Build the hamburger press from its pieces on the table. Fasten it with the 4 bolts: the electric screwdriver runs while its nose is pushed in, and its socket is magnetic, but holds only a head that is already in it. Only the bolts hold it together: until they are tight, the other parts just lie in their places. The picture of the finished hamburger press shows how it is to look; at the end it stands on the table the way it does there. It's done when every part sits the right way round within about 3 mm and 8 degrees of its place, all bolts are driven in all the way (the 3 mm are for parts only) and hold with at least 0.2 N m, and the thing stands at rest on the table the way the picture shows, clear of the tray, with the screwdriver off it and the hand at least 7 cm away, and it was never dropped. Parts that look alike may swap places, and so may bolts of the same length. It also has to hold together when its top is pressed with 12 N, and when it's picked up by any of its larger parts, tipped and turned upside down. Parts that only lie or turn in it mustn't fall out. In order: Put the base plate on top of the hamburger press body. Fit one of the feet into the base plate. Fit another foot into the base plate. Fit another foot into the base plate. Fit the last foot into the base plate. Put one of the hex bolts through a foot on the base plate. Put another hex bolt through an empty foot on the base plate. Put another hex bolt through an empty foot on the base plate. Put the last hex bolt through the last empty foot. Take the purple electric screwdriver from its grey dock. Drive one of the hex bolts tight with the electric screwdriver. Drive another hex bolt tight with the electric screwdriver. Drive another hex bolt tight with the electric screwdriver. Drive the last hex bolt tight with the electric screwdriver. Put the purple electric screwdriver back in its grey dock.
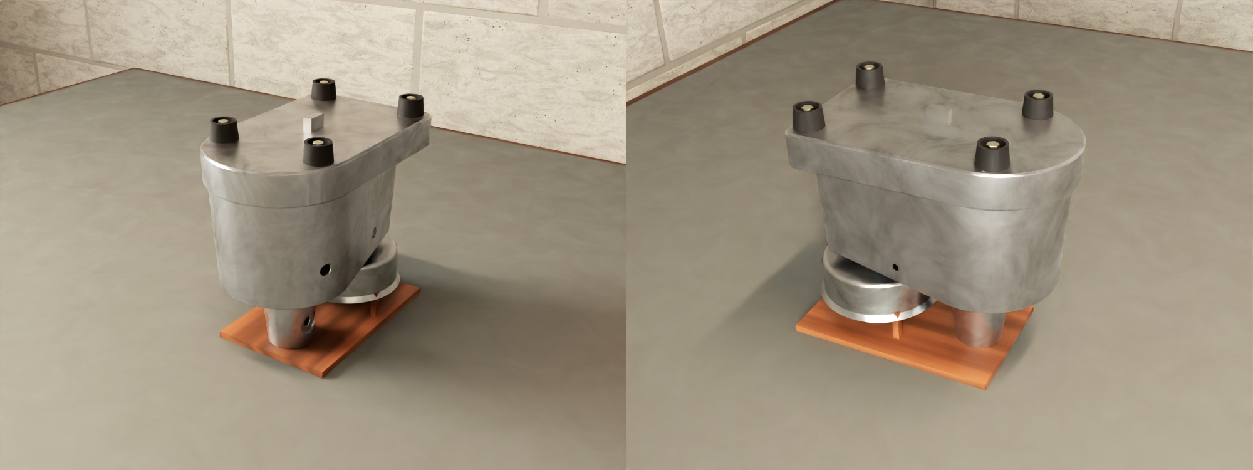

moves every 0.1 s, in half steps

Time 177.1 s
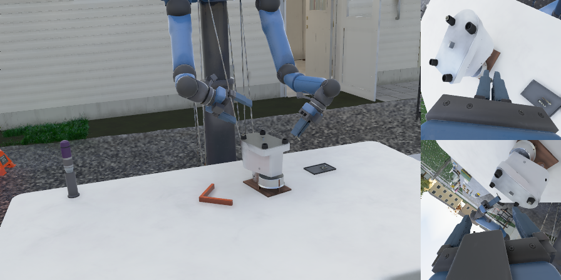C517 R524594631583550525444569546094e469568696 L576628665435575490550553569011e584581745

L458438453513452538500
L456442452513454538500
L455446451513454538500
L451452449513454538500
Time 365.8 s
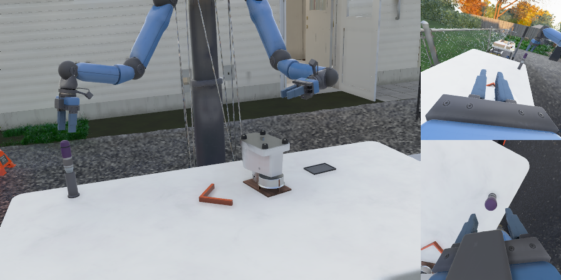C517 R353608652487598483423501564064e412560723 L564583649416515448448500585023e576565749

hold
hold
hold
hold
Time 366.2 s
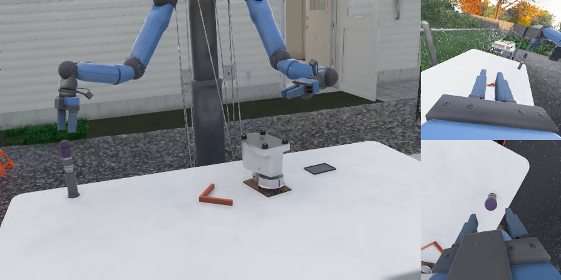C517 R353608652487598483423501564064e412560723 L564583649416515448448500585023e576565749

done
